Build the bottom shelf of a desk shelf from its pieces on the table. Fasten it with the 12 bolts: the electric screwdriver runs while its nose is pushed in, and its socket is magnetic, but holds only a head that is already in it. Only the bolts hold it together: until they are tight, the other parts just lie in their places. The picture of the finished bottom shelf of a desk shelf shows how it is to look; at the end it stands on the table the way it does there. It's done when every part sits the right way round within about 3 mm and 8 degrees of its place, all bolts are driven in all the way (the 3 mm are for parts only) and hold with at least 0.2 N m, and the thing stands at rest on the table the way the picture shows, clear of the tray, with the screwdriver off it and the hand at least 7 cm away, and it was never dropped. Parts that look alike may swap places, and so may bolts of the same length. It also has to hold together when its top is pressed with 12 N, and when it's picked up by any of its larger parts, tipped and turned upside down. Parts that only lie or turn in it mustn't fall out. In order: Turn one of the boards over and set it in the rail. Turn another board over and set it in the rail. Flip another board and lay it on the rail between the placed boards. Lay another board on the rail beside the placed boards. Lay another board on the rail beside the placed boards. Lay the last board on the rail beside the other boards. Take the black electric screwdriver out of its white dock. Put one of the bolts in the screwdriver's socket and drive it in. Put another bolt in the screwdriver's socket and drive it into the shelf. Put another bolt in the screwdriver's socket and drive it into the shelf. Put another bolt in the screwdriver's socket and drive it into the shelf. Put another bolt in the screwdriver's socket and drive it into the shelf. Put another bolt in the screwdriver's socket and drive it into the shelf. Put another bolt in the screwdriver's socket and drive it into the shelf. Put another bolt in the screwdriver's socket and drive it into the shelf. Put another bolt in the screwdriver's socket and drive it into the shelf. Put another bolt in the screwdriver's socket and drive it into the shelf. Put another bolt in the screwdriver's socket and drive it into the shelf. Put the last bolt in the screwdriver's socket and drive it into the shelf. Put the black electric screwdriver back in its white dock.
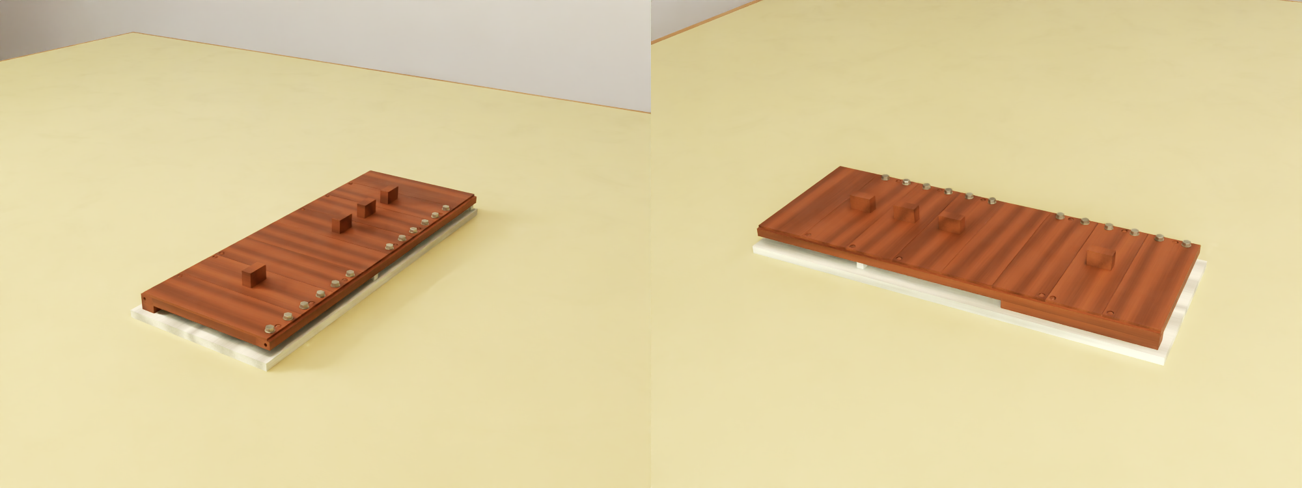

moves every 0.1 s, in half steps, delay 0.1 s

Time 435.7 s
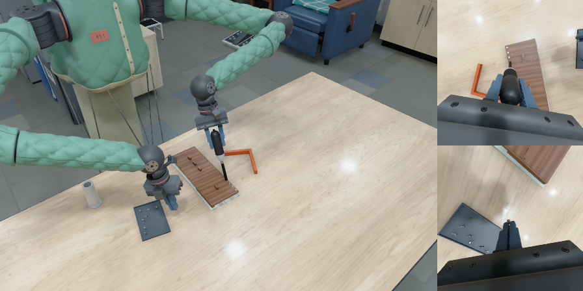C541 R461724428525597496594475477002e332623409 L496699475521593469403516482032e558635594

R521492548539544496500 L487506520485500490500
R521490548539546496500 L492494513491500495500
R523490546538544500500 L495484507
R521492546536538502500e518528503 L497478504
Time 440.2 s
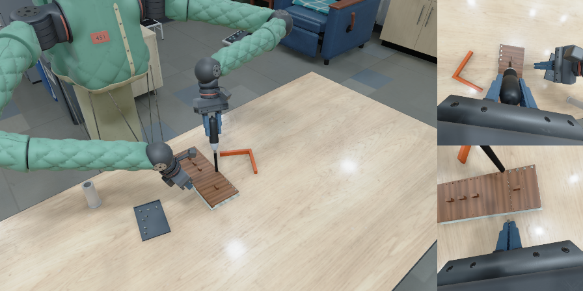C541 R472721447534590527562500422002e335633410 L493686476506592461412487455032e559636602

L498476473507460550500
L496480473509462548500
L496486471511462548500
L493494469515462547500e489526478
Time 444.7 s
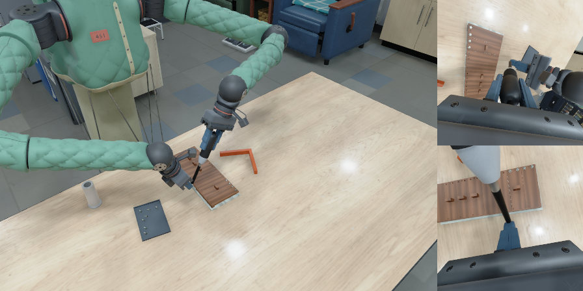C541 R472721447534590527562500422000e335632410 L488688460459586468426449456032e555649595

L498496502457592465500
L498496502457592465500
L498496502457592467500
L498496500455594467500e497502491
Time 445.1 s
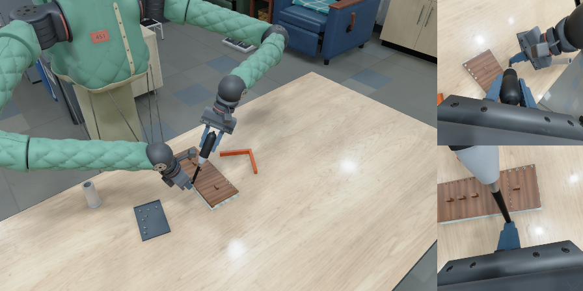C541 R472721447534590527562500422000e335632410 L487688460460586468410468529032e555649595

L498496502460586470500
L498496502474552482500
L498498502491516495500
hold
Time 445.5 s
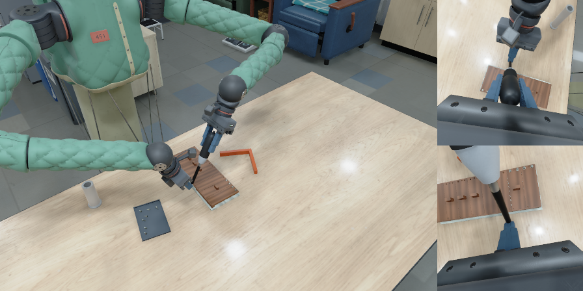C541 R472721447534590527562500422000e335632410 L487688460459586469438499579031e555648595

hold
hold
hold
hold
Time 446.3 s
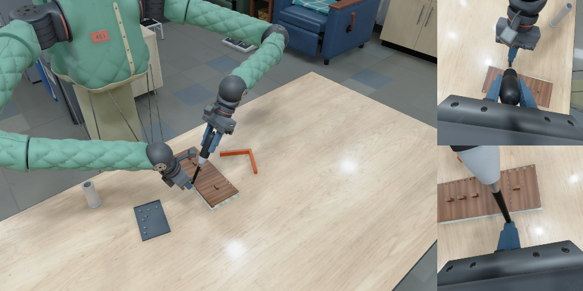C541 R472721447534590527562500422000e335632410 L487688460460586469439500579032e555648595

hold
hold
hold
hold
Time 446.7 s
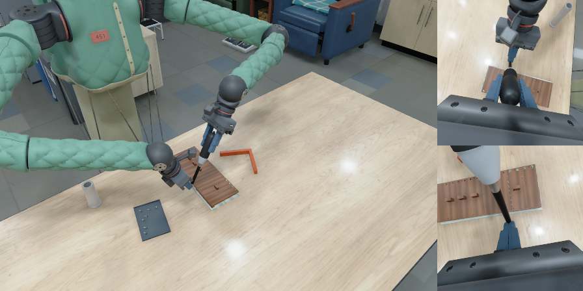C541 R472721447534590527562500422000e335632410 L487688460459586469439500579032e555648595

hold
hold
hold
hold
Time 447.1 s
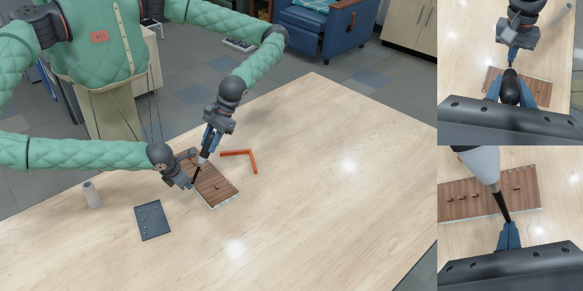C541 R472721447534590527562500422000e335632410 L487688460459586469439500579032e555648595

hold
hold
hold
hold
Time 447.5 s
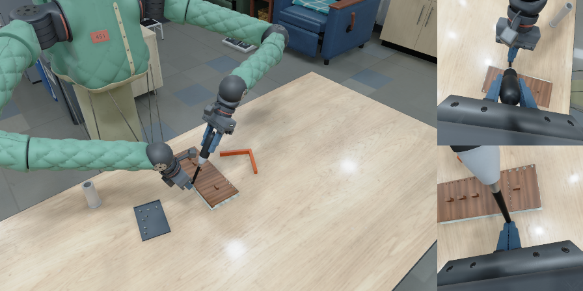C541 R472721447534590527562500422000e335632410 L488688460459586469439500579032e555648595

hold
hold
hold
hold
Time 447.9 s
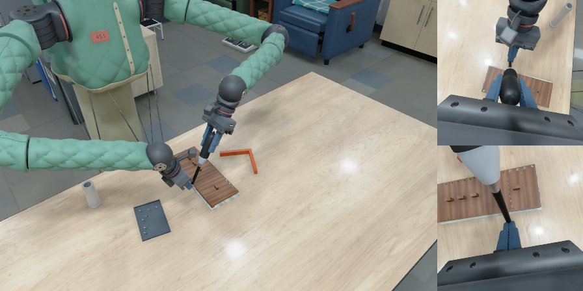C541 R472721447534590527562500422000e335632410 L487688460460586469439500579032e555648595

hold
hold
hold
hold
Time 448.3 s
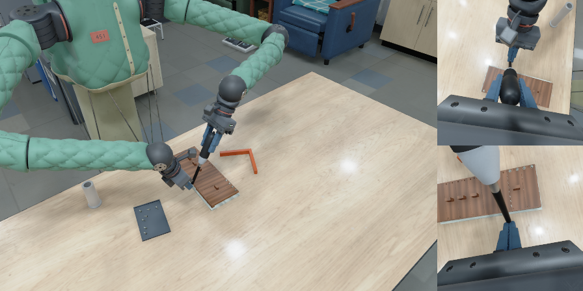C541 R472721447534590527562500422001e335632410 L487688460460586469439500579032e555648595

hold
hold
hold
hold
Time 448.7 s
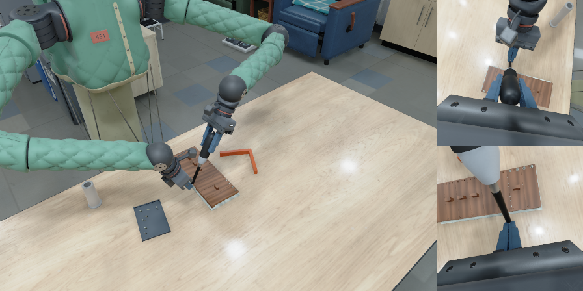C541 R472721447534590527562500422001e335632410 L487688460460586469439500579032e555648595

hold
R500498502500500500514
R500498502500500500507
hold
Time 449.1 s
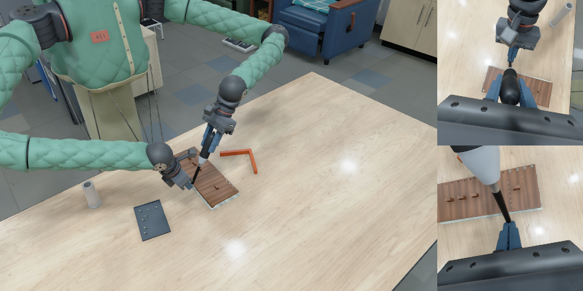C541 R472721447534590527562500422001e335632410 L487688460460586469439500579032e555648595

hold
hold
hold
R494500501 L502492502500500500500
R483508495500502500500 L511482510500498500500
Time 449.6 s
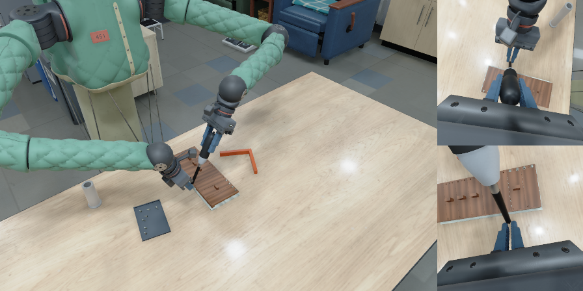C541 R472721447534590527562500422006e335632410 L487688460459586469439500579032e555648595

R467514489501506506500 L522474517506492499500
R452512485501518522500 L525472520519476497500
R442506481500528536500 L522478517529460494500
R438504480497534544500 L518486513533452493500
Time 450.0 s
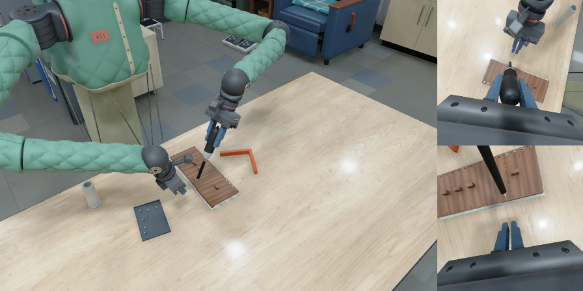C541 R464724444526593524554507416006e332632410 L492684463464589472429494571032e557645597

R436504482495538548500 L517490511531450493500
R438500484491540547500e535468497 L517494511530448490500
R438500484489540547500 L514496512528448488500
R438498484487540547500 L512498512526448486500e495476457
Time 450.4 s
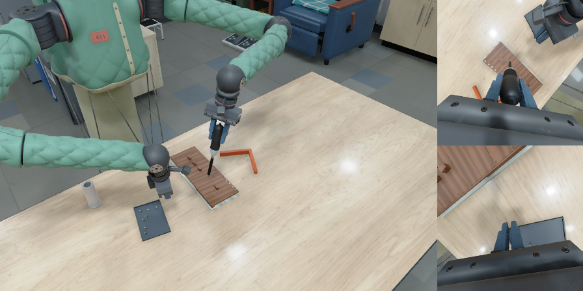C541 R451725440500599517524516404006e335625409 L496684465479596484408486537032e557639592

R438500484483540544500 L513504510524448486500
R438504482479540543500 L513508508523446483500
R442508483480536539500 L511516510519452483500
R453516487484524528500 L511524510512468488500
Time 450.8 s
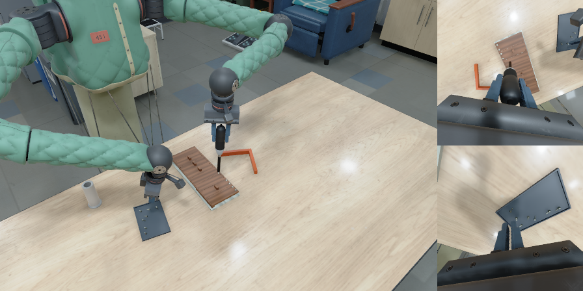C541 R440726437476596510495509401006e340620409 L499685467493600495400493501032e556634585

R467522491489514517500e524506502 L513528510505482495500
R480522497 L507524509502492498500e497514495
R494516501 L501518506
R499506504 L498504502
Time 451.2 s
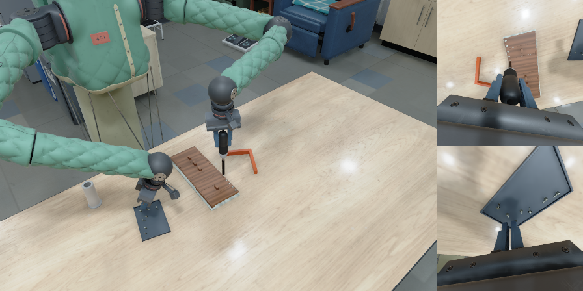C541 R432731435463593506482500402006e343620409 L501692468499600500401499485032e555636583

R497504504
hold
hold
hold
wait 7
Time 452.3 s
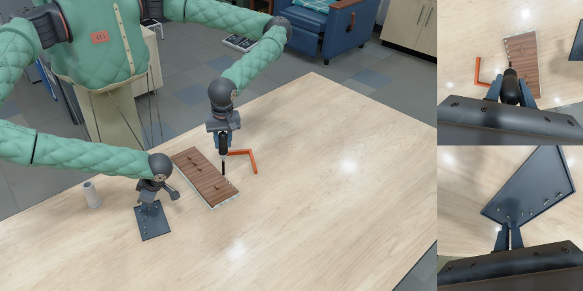C541 R432732435463593506482499402006e343620409 L501693468499600500401499485032e555636583

hold
hold
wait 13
L500498500
L500500500
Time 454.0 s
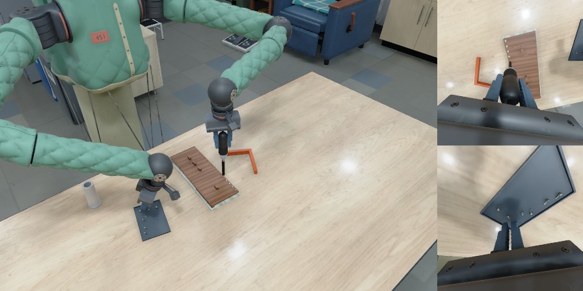C541 R432732435463593506482500402006e343620409 L501693468499600500401499485032e555636583

L498502500
L498502500
L498502502
L500502502
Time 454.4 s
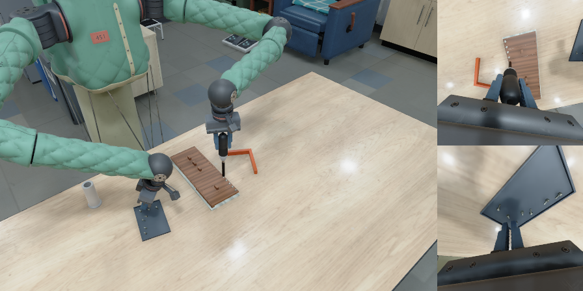C541 R432732435463593506482499402006e343620409 L501694468499600500401499485032e555636583

L500500502
hold
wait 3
L498496502
L497500504
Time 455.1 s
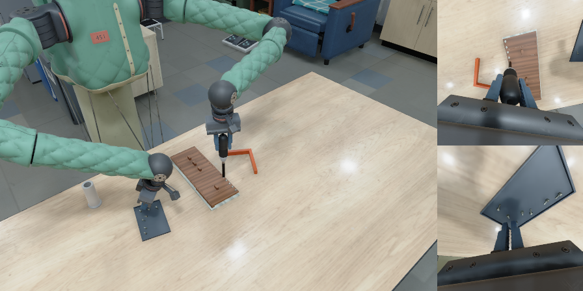C541 R432732435463593506482499402006e343620409 L501695468499600500401499485032e555637583

L499500504
hold
hold
hold
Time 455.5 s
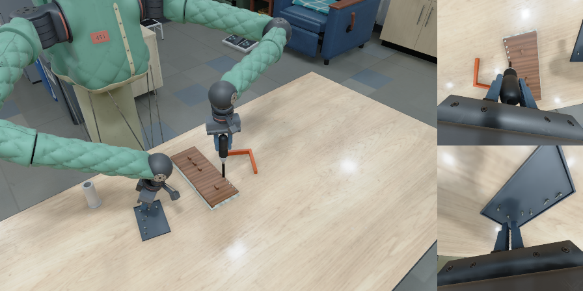C541 R432732435463593506482500402006e343620409 L501696468499600500401499485032e555637583

hold
hold
hold
hold
hold
hold
hold
hold
hold
hold
L498498502
hold
hold
L500498502
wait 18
R500498502500502500500
R500502502500508500500 L500502502
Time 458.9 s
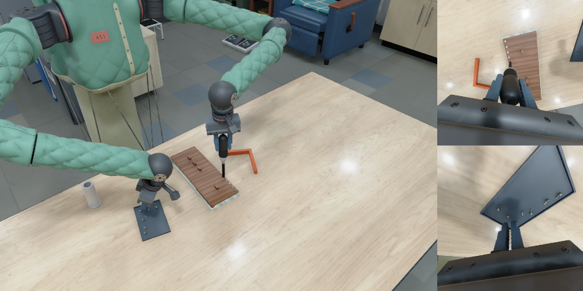C541 R432732435463593506482500402006e343620409 L501696468499600500401499485032e555637583

R500504502500510500500 L500504502
R500504502 L500504502
R500504502 L500506502
R500504502 L500508502
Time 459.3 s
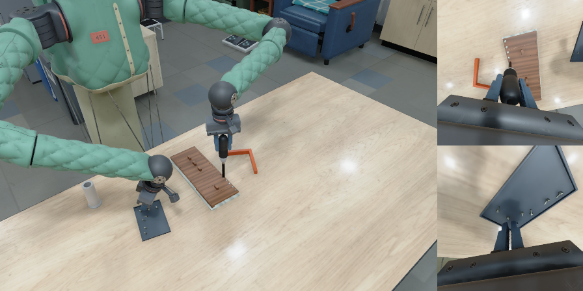C541 R432733435464593508477500403006e343621409 L501696468499600500401499485032e555637583

R500504502
R500504502 L500506502
R500504502
R500502502
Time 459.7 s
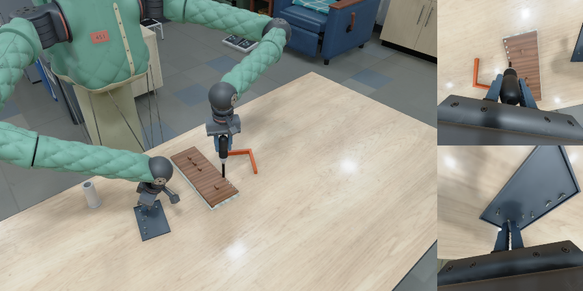C541 R432735435464593508477500403006e344622409 L501697468499600500401499485032e555638583

R500500502
hold
R500498502500500500494
L500506502
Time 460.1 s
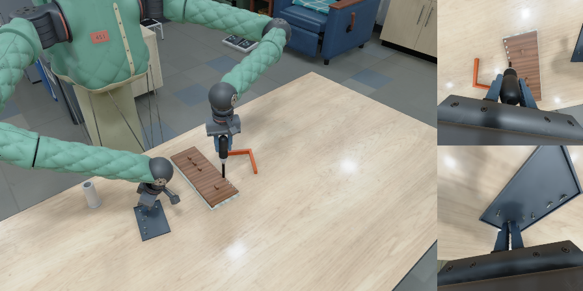C541 R432736435464593508477500403007e344622409 L501697468499600500401499485032e555638583

hold
hold
hold
hold
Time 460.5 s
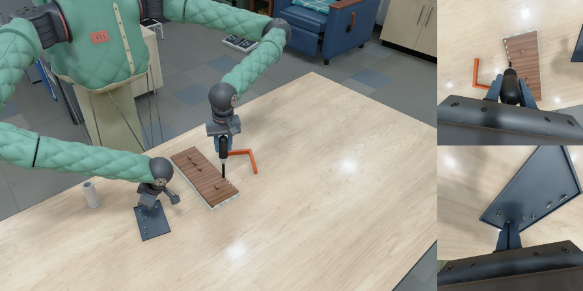C541 R432736435464593508477500403002e344623409 L501697468499600500401499485032e555638583

hold
hold
hold
hold
